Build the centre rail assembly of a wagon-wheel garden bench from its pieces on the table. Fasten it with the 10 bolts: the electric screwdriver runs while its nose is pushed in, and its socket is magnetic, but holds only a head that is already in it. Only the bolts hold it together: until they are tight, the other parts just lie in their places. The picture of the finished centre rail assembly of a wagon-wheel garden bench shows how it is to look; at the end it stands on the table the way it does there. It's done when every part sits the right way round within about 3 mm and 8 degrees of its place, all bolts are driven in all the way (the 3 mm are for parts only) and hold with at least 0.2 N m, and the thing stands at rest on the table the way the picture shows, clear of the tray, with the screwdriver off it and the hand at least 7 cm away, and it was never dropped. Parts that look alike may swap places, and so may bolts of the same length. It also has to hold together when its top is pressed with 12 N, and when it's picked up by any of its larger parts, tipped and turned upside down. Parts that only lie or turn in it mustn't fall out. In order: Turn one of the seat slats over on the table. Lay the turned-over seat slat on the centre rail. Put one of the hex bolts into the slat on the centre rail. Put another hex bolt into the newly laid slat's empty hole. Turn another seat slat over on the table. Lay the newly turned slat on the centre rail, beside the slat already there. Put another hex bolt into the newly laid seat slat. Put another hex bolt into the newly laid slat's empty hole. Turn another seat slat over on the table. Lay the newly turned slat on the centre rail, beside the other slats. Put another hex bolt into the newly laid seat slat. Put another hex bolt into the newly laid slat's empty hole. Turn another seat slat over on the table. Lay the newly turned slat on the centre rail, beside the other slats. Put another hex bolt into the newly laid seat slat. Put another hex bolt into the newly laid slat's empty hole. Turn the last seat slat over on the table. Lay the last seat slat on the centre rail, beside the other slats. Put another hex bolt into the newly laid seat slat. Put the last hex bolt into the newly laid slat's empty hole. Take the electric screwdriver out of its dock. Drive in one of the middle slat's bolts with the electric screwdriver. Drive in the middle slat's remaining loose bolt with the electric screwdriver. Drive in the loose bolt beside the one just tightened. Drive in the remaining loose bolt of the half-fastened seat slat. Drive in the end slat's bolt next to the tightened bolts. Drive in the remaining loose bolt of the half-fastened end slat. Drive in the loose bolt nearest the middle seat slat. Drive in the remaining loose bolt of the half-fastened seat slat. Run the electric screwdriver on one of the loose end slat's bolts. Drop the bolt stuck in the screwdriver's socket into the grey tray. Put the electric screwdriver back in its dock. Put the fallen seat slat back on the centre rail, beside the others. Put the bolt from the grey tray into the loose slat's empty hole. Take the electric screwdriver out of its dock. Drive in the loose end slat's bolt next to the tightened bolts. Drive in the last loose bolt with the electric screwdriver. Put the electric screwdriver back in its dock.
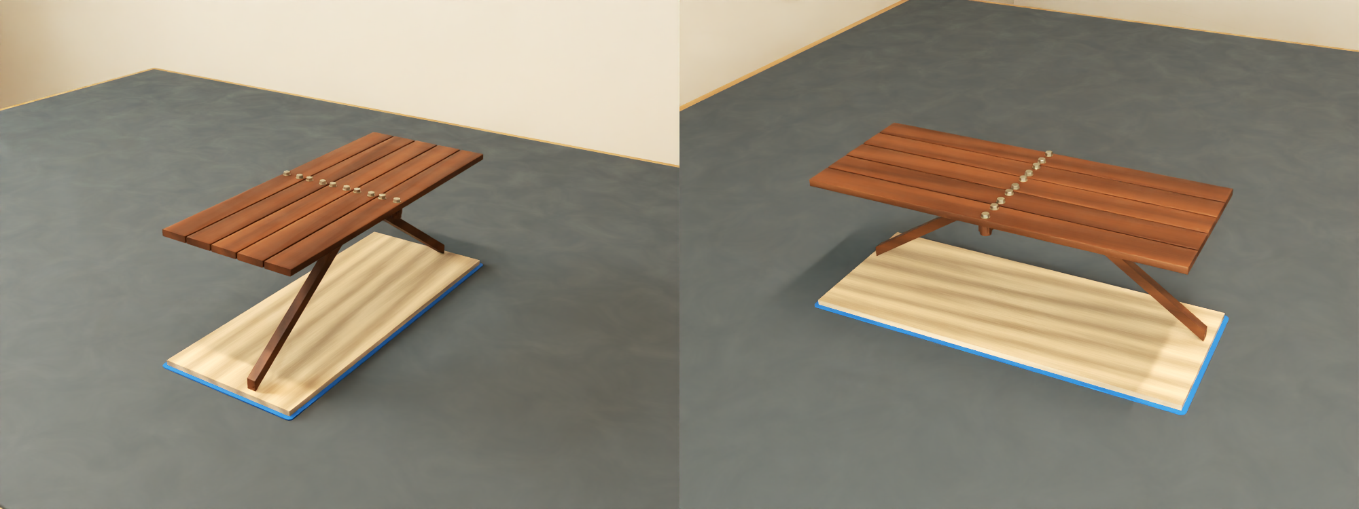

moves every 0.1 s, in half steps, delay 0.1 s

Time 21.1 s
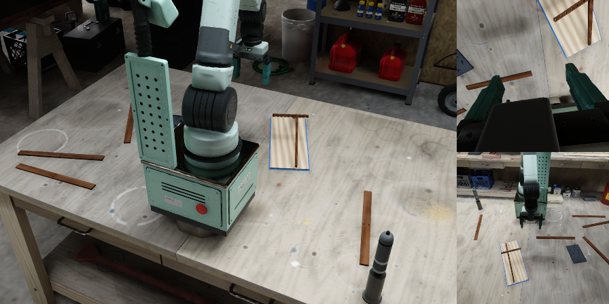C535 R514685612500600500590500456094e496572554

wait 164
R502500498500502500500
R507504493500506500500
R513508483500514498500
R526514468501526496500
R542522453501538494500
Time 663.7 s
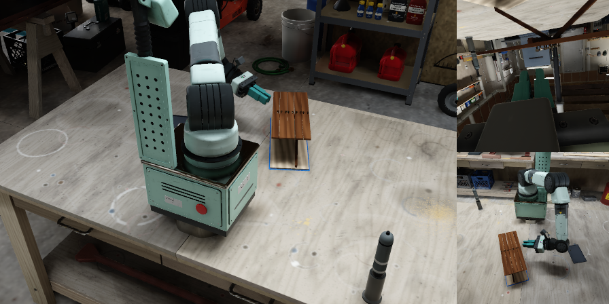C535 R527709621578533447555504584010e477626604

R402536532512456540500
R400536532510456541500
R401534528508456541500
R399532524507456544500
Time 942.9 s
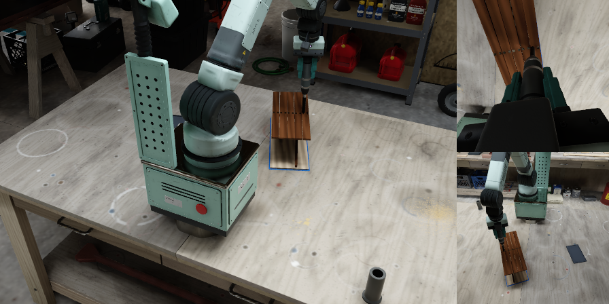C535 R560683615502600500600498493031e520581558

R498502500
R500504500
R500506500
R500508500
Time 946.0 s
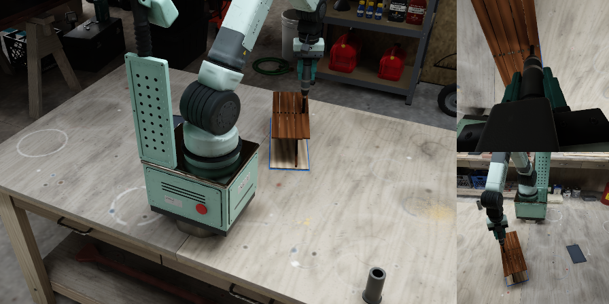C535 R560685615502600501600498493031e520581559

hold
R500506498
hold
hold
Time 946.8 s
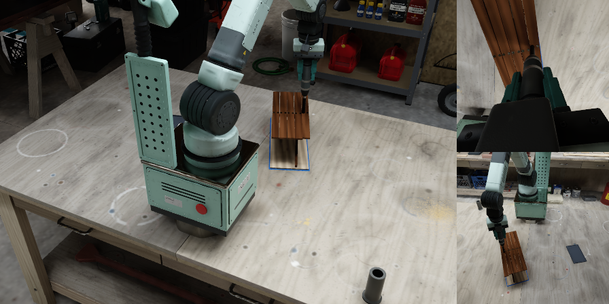C535 R560685615502600501600498493031e520581559

R500508498
hold
R500508500
hold
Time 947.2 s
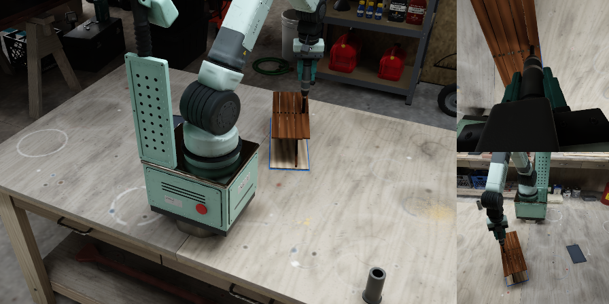C535 R560686615502600501600498493031e520581559

R500508498
hold
R500508498
hold
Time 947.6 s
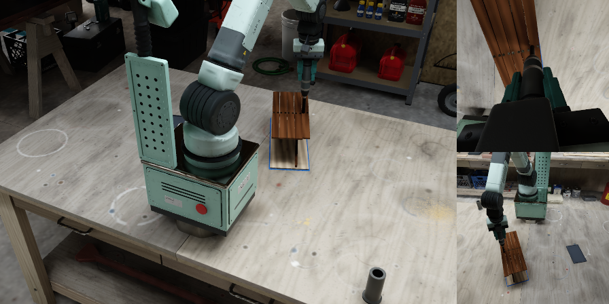C535 R560686615502600501600498493031e521581559

R500496498
R500476498
R504468501
R509474506498500502500
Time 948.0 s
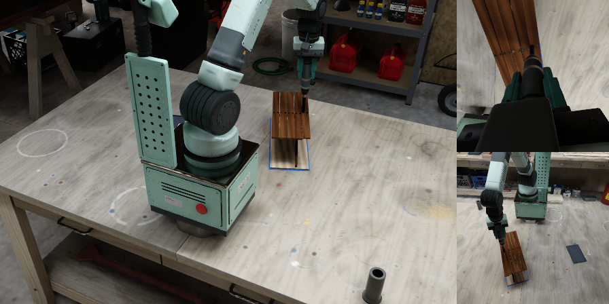C535 R560683615502600500600498493031e520581558

R513488512
R515500513500500502500
R513502512
R507500507
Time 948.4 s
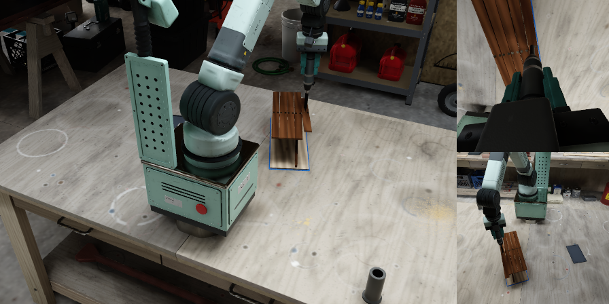C535 R563681618500600500600500493031e521582559

hold
R500498500
hold
hold
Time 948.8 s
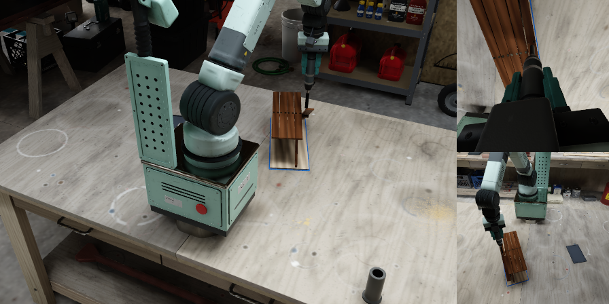C535 R563681618500600500600500493031e522583560

hold
R498498500
R492494502
R484492501
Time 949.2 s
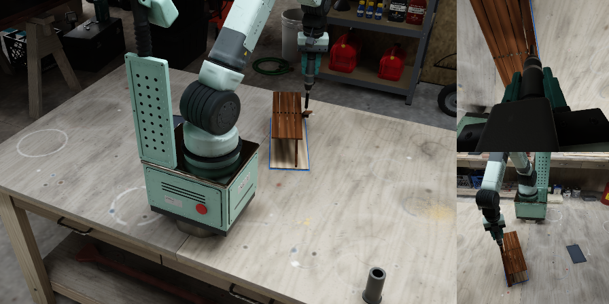C535 R563681618500600500600500493031e522582560

R482496502
R482500502
hold
hold
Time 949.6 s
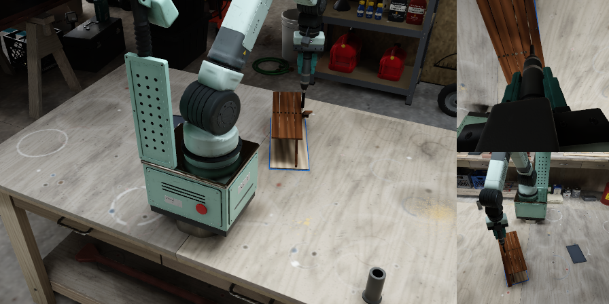C535 R559681618500600500600500493031e520581559

R500498500
hold
hold
hold
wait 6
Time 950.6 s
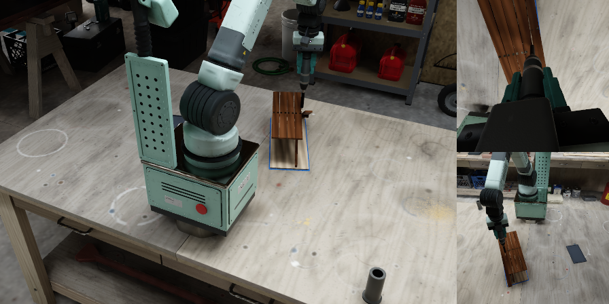C535 R559681618500600500600500493031e520581559

hold
hold
hold
hold
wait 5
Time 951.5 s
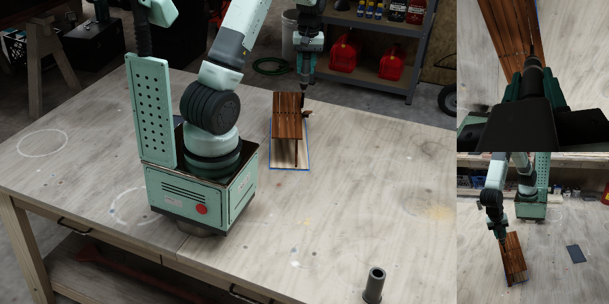C535 R559681618500600500600500493031e520581559

hold
hold
hold
hold
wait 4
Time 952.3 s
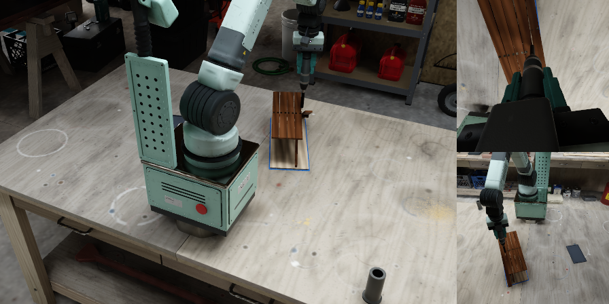C535 R559681618500600500600500493031e520581559

hold
hold
hold
hold
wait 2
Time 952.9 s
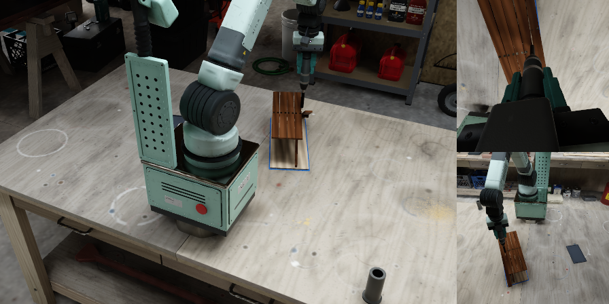C535 R559681618500600500600500493031e520581559

hold
hold
hold
hold
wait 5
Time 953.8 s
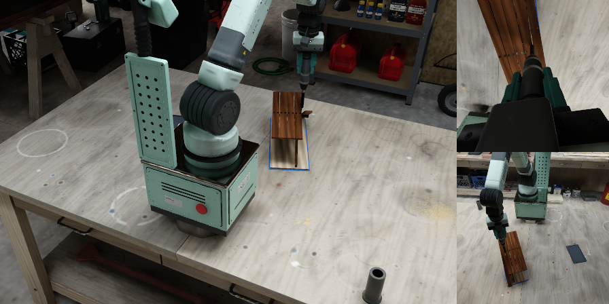C535 R559681618500600500600500493031e520581559

hold
hold
hold
hold
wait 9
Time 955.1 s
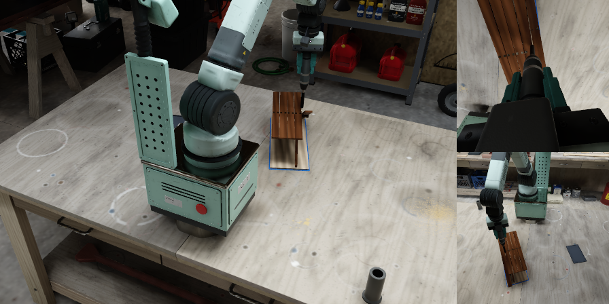C535 R559681618500600500600500493031e520581559

hold
hold
hold
hold
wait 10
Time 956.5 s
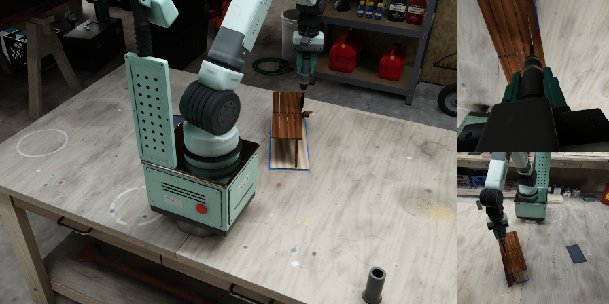C535 R559681618500600500600500493031e520581559

hold
hold
hold
hold
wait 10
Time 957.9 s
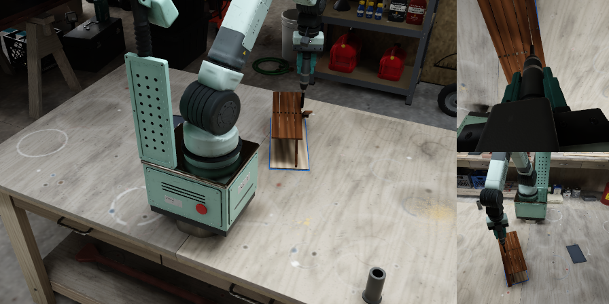C535 R559681618500600500600500493031e520581559

hold
hold
hold
hold
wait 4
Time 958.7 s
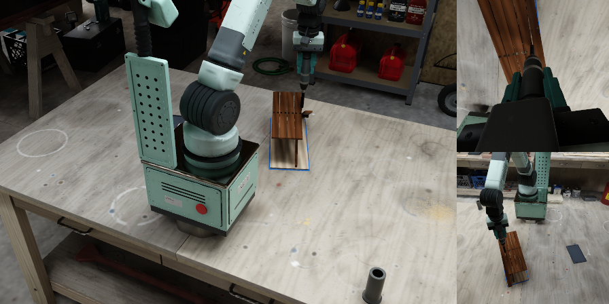C535 R559681618500600500600500493031e520581559

hold
hold
hold
hold
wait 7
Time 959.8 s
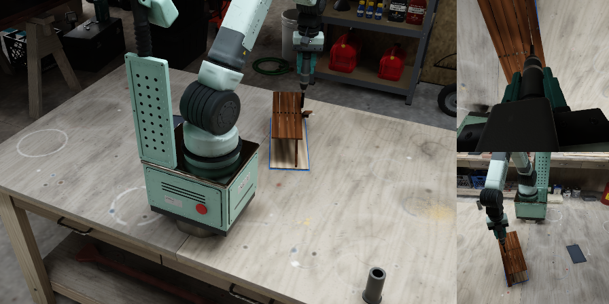C535 R559681618500600500600500493031e520581559

hold
hold
hold
hold
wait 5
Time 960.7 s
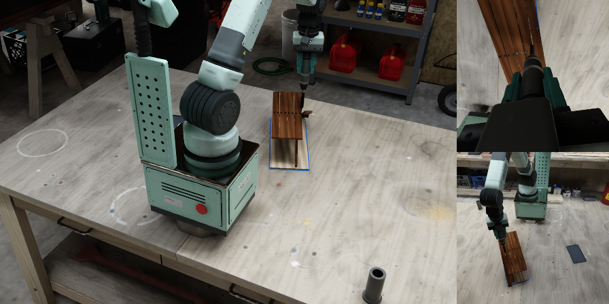C535 R559681618500600500600500493031e520581559

hold
hold
hold
hold
hold
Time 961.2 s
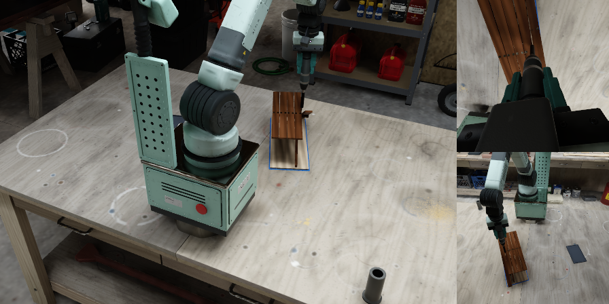C535 R559681618500600500600500493031e520581559

hold
hold
hold
hold
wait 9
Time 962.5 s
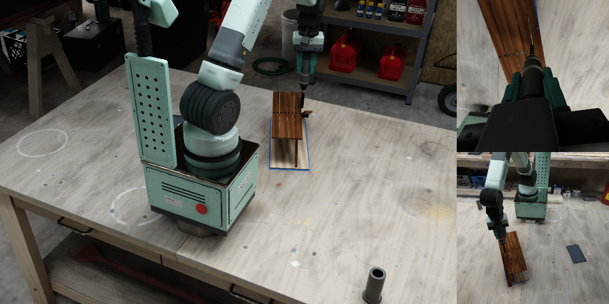C535 R559681618500600500600500493031e520581559

hold
hold
hold
hold
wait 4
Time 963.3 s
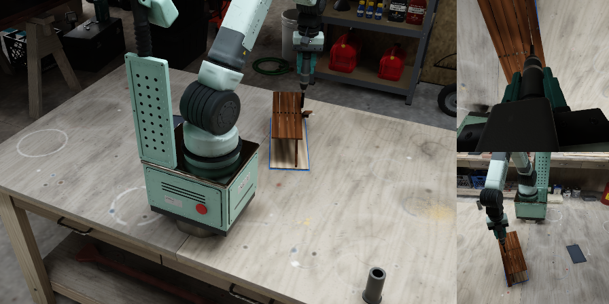C535 R559681618500600500600500493031e520581559

hold
hold
hold
hold
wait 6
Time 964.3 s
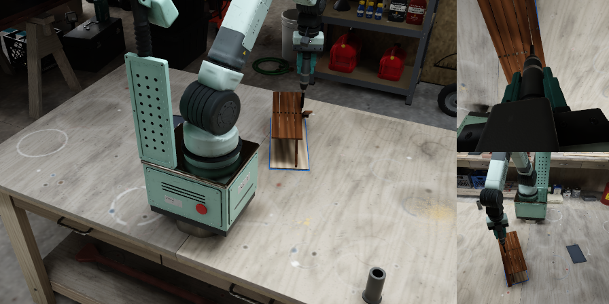C535 R559681618500600500600500493031e520581559

hold
hold
hold
hold
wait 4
